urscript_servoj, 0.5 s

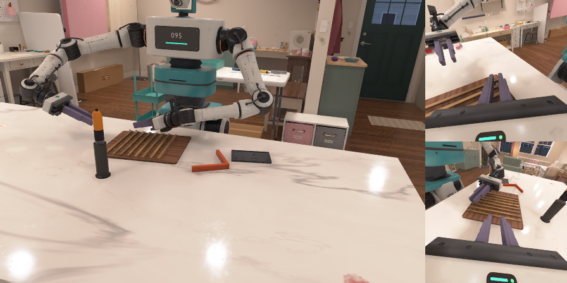R joints 71 55 -96 64 -26 83 -113, 450 -231 97, -22 87 -44, 97 24 0, 25. L joints 37 33 -75 101 -65 36 -80, 307 -111 52, -18 -94 -30, -98 19 -1, 13. Torso joints 334. Base. Camera 1454 561 495, -89 -26 -37, -30 95 4
servoj([1.2360, 0.9587, -1.6679, 1.1207, -0.4591, 1.4474, -1.9759]) # right
rq_move(206) # right
servoj([0.6386, 0.5718, -1.3064, 1.7572, -1.1356, 0.6343, -1.3883]) # left
rq_move(229) # left
set_torso([0.334])
set_base([0.000, 0.000, 0.0000])

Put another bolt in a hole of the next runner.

servoj([0.8477, 0.7818, -1.3064, 1.8475, -1.2031, 0.9533, -1.4598]) # left
